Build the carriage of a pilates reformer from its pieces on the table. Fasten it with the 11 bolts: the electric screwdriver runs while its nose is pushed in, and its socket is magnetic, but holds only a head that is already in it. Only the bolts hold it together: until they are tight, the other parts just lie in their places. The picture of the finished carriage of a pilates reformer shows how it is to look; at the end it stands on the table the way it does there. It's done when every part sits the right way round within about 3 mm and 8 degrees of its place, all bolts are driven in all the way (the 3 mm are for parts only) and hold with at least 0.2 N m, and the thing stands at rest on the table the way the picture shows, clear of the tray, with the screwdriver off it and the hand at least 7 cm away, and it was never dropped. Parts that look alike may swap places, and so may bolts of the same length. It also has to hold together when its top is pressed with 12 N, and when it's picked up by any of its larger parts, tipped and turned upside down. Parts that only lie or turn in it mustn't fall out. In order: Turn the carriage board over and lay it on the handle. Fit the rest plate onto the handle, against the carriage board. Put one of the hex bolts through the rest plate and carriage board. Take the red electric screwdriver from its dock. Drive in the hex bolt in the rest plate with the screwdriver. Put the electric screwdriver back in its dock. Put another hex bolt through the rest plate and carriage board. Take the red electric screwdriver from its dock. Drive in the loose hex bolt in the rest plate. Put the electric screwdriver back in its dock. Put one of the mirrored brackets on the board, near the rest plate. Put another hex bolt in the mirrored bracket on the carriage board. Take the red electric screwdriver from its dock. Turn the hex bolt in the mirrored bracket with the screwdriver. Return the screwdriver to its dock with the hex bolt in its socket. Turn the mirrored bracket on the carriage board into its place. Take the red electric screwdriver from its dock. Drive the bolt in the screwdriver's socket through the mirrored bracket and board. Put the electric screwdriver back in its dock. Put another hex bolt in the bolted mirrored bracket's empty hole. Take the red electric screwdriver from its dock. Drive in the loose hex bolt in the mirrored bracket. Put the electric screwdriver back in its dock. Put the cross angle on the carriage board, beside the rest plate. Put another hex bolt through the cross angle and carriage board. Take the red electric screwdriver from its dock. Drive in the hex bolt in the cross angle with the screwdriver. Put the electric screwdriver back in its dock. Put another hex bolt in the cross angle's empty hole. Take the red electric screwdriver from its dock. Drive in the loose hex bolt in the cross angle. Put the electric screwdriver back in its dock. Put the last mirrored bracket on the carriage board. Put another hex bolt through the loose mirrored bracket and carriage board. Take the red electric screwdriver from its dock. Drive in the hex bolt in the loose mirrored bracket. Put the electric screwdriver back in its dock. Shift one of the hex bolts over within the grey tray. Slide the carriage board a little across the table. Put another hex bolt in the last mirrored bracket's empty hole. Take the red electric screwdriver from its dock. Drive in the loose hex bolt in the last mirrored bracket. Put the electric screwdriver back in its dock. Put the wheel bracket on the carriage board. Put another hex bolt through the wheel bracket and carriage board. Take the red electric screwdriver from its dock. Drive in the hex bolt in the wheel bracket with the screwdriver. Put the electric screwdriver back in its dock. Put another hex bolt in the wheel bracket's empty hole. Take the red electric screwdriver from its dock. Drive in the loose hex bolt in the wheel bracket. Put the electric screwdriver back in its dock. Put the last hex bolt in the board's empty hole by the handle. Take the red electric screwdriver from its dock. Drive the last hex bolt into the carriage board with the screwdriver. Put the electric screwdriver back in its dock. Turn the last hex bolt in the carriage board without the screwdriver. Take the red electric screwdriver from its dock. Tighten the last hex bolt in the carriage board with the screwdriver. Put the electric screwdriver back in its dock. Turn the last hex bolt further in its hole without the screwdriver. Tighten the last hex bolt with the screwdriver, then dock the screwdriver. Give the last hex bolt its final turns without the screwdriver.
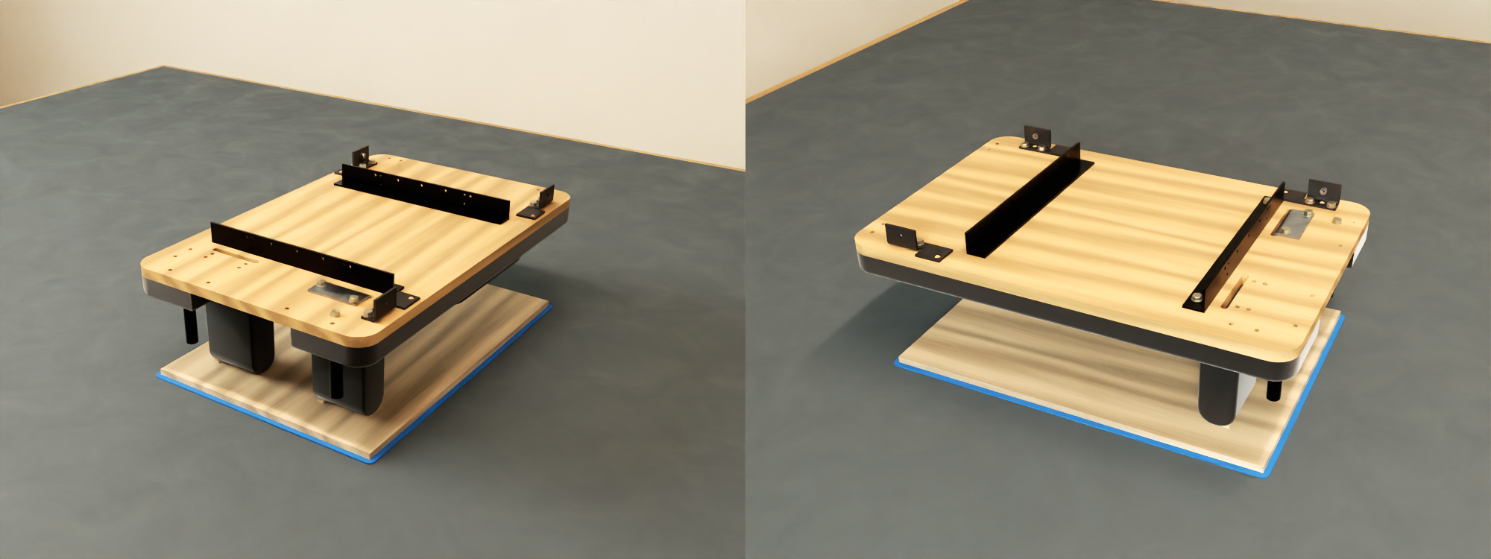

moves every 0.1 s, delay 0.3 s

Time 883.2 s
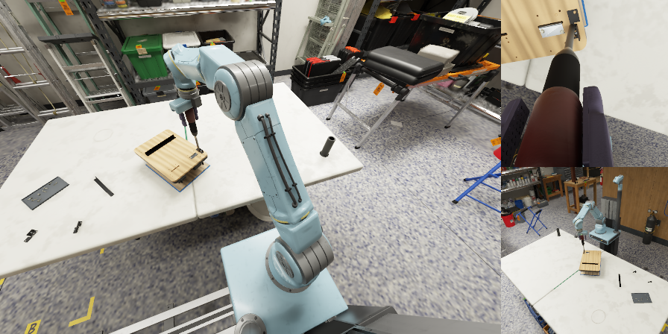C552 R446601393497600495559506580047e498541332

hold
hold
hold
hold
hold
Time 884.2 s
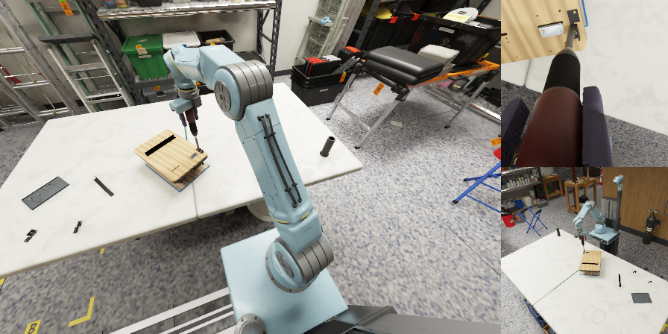C552 R446601393497600495559506580047e498541332

hold
R500500500500500500477
hold
hold
hold
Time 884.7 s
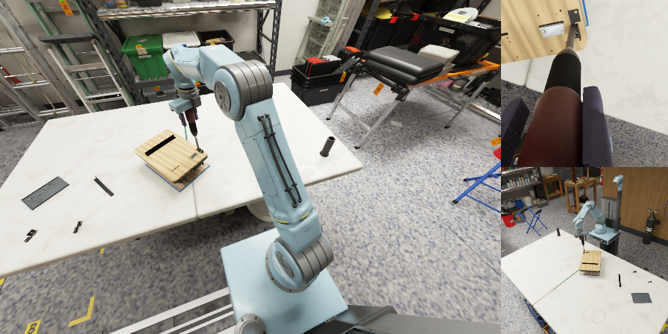C552 R446601393497600495559506580047e498541332

hold
hold
hold
hold
hold
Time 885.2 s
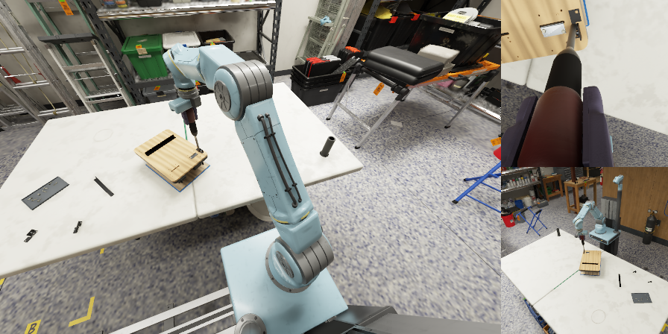C552 R446601393497600494559507580035e498541332

hold
hold
hold
hold
hold
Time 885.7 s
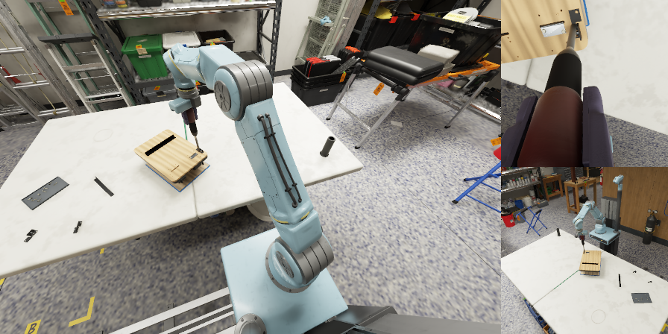C552 R446601393496600494559507580035e498541332

hold
hold
R500500500500500499500
hold
R500500500
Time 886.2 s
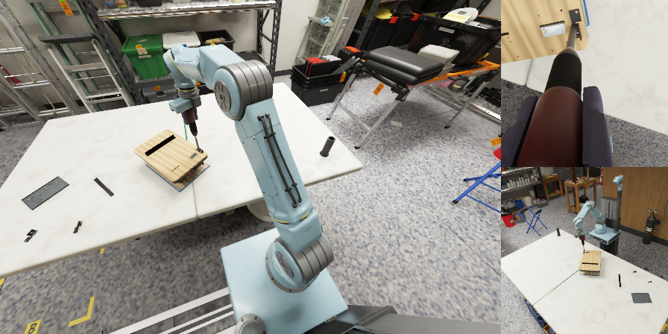C552 R446601393496600495559506580035e498541332

hold
hold
hold
hold
hold
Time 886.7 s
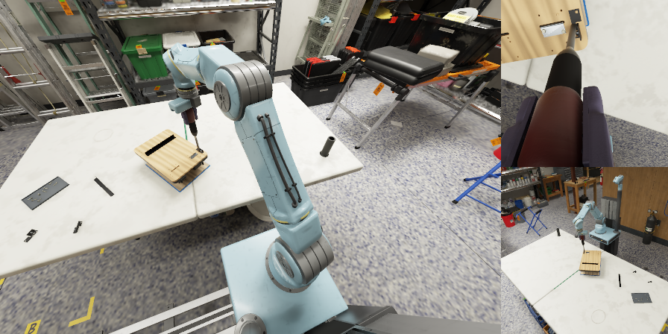C552 R446601393497600494559506580035e498541332

hold
hold
hold
hold
hold
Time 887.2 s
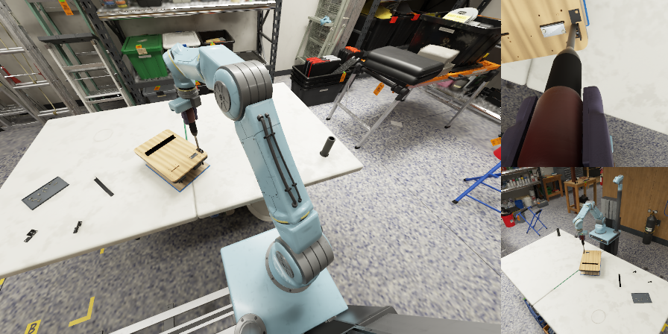C552 R446601393497600494559507580035e498541332

hold
hold
hold
hold
hold
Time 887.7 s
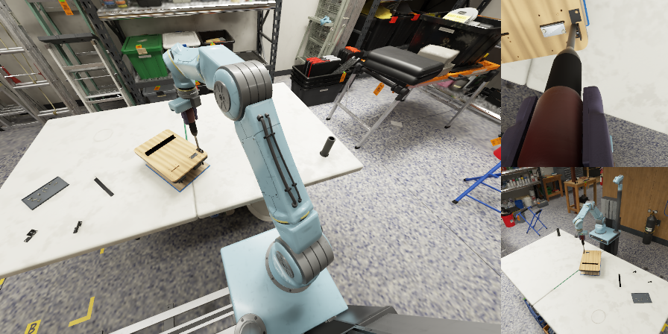C552 R446601393497600494559506580035e498541332

hold
hold
hold
hold
hold
